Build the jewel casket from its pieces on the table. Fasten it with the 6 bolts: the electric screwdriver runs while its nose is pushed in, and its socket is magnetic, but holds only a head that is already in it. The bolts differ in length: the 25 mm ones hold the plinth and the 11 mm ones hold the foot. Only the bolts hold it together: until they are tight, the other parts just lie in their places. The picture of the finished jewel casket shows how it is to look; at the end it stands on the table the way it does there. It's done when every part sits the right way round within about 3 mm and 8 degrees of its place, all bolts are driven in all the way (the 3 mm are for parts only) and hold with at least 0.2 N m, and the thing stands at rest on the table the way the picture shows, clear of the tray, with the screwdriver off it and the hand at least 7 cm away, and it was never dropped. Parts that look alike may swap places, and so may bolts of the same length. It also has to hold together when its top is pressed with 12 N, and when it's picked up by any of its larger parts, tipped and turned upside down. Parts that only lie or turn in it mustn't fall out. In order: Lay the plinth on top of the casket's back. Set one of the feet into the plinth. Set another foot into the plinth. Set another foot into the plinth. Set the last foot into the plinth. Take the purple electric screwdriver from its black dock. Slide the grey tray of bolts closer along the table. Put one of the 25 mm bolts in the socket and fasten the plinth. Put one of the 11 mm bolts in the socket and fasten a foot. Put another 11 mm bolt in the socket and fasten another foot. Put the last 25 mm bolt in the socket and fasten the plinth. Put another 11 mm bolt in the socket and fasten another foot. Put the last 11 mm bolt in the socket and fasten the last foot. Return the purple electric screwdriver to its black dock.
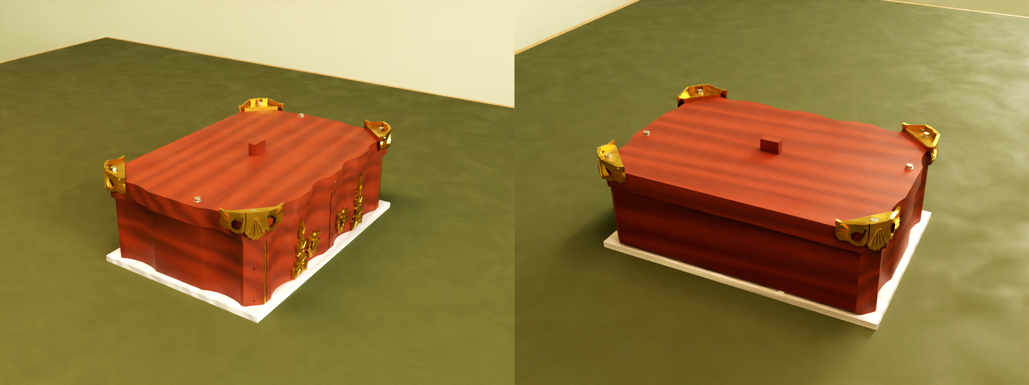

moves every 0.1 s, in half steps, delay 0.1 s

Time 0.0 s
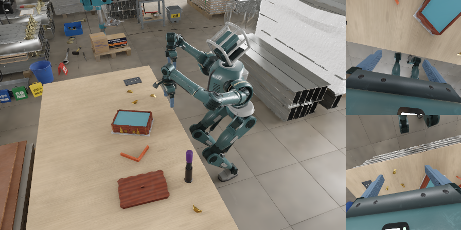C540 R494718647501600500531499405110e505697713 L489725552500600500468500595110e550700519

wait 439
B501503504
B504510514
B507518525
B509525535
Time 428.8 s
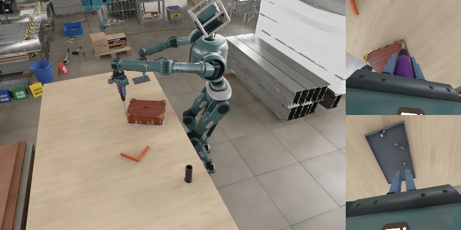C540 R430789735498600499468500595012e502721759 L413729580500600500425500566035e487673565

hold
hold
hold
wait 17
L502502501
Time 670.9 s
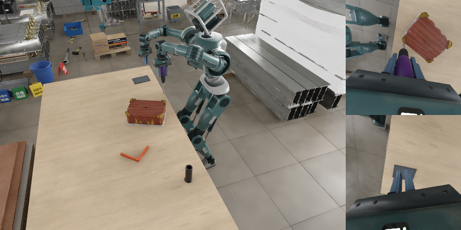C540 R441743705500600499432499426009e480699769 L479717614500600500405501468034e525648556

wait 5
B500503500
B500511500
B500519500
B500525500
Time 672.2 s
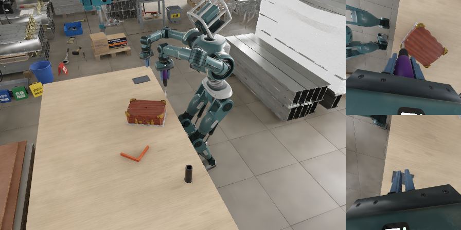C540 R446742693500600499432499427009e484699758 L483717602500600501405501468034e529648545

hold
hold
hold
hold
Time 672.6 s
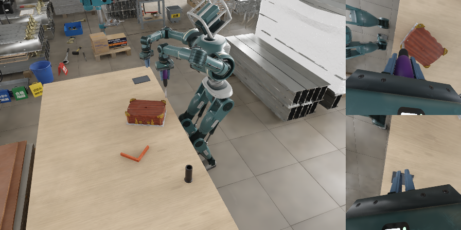C540 R445743693500600499432499426009e484699757 L483717602501600500405501468034e529648544

hold
hold
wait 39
L502498497
L505494480
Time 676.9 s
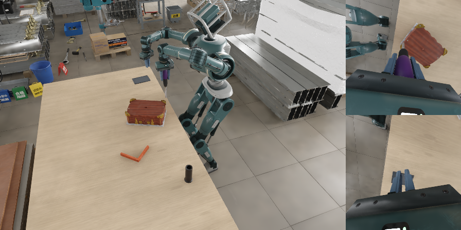C540 R446742693500600499432499426009e484699757 L483717602500600500405501468034e529648544

L510492458
L517490434
L522490416
L524490405e567520446
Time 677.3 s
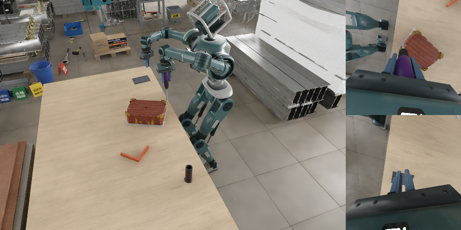C540 R445743693500600499432499426009e484699757 L486716591500600501405500468034e535650538

L526492402
L524494401
L525496399
L525496399e568534465
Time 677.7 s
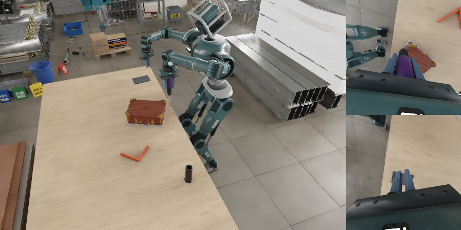C540 R446742693500600499432499426009e484699757 L491714570500600501405500468034e549656526

L525498399
L523498398
L523500395
L522500397e550532485
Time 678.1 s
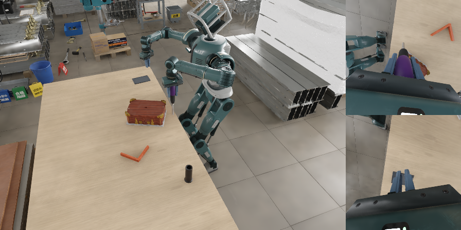C540 R446742693500600499432499426009e484699757 L496714549500600501405501468034e563664519

L522502397
L521502399
L521504399
L521504402
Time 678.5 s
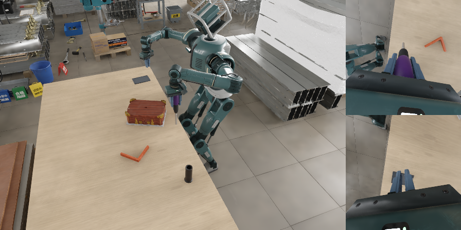C540 R446742693500600499432499426009e484699757 L500715527500600501405501468034e573671516

L523504403e524516498
L525504399
L523504398
L522506400
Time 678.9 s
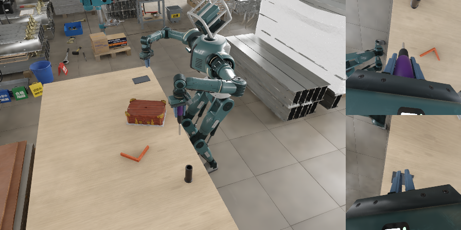C540 R446742693500600499432499426009e484699757 L505717506500600501405501468034e578676515

L522508400
L522510400
L522512400e486492501
L521514402
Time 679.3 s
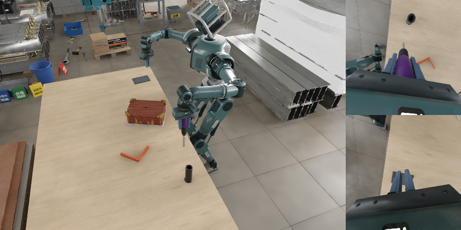C540 R446742693500600499432499426009e484699757 L511719484501600501405501468034e578678515

L519514402
L517516413497500501500
L515514428
L511512444
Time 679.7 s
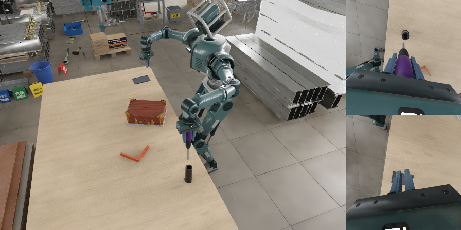C540 R446742693500600499432499426009e484698757 L515723465500600501405501467034e571676515

L507508460
L500502479
hold
hold
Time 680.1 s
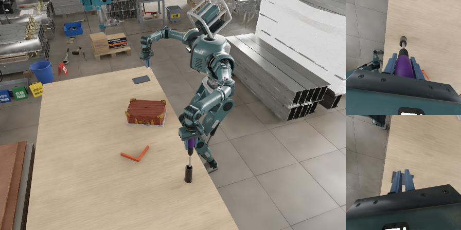C540 R446742693500600499432499426009e484698757 L517725458500600500405500468034e565676516

hold
hold
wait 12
L499510506
L498526512
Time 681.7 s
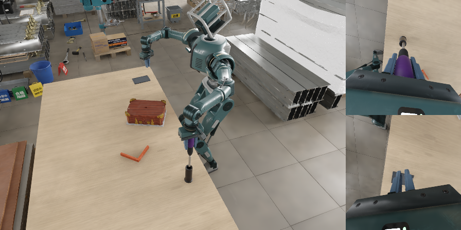C540 R446742693500600499432499426009e484698757 L516725458500600500405500468034e564676516

L499542513
L500552509
L500558504
L500562500
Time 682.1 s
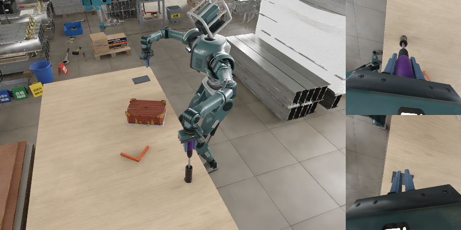C540 R446742693500600499432499426009e484698757 L516734460500600500405500468034e568679515

L500560500
L500556500
L500550500
L500542500
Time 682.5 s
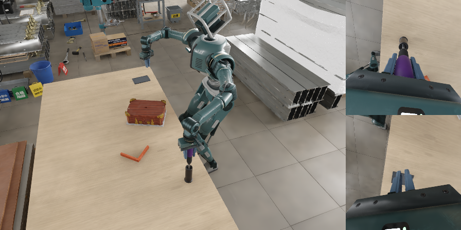C540 R446742693500600499432499426009e484698757 L516747460500600500405500468034e568684514

L500532500
L500520500
L499512502
L501508503
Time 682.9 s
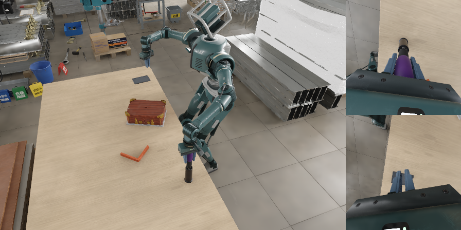C540 R446742693500600499432499426009e484698757 L516755460500600500405500468034e567686514

L502504501
hold
hold
hold
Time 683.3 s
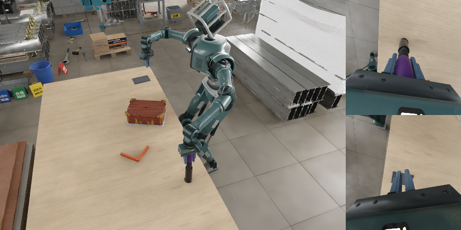C540 R446742693500600499432499426009e484698757 L516756460500600500405500468034e567687514

L500498500
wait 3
L500500500
L500504500
L499508502
L499510502
L500498500
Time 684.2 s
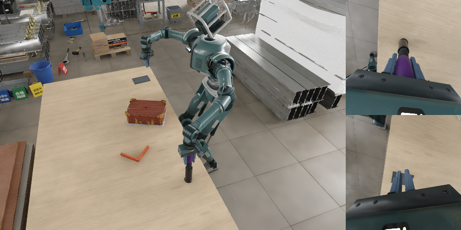C540 R446742693500600499432499426009e484698757 L516757460500600500405500468034e566687514

hold
hold
hold
hold
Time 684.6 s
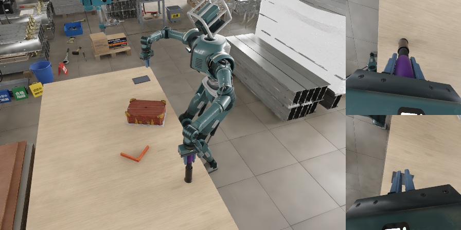C540 R446743693500600499432499426009e484699757 L516757460500600500405500468034e566687514

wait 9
L501500503500500500528
hold
hold
L500500500
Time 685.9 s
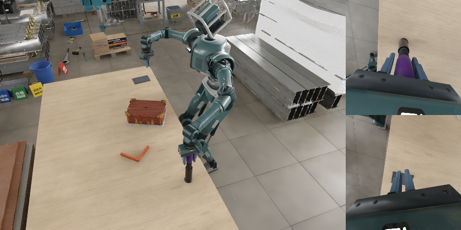C540 R446742693500600499432499426009e484698757 L516757460500600500405500468050e567687514

hold
hold
L500494500
L500480500
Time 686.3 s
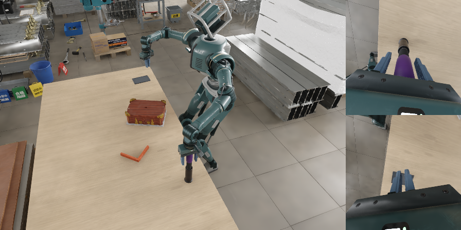C540 R446742693500600499432499426009e484698757 L516757460500600500405500468062e566687514

L500460500
L500440500
L498426499
L498420499
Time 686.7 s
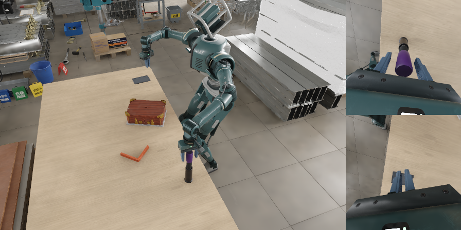C540 R446742693500600499432499426009e484698757 L516747460500600500405500468062e568685514

L500420500
L502430501
L500440500
L500456500
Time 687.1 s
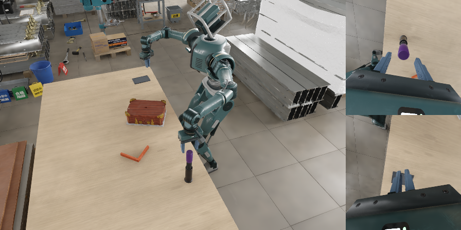C540 R446742693500600499432499426009e484698757 L516731460500600500405500468062e568680515

L500470500
L500484500
hold
hold
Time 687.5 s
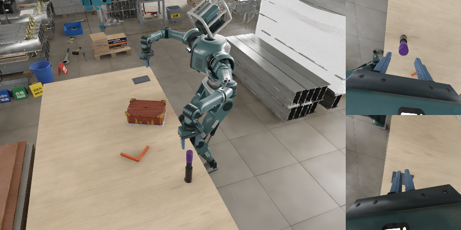C540 R446742693500600499432499426009e484698757 L516726460500600500405500468062e567678515

hold
hold
hold
hold
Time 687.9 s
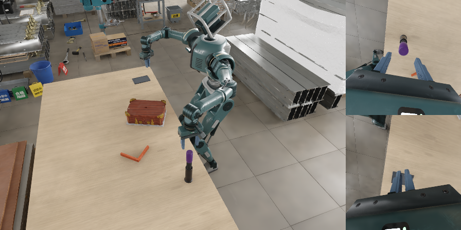C540 R446742693500600499432499426009e484698757 L516726460500600500405500468062e567678515

hold
hold
hold
hold
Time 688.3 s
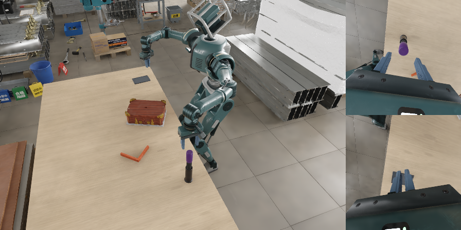C540 R446742693500600499432499426009e484698757 L516726460500600500405500468062e567678515

done
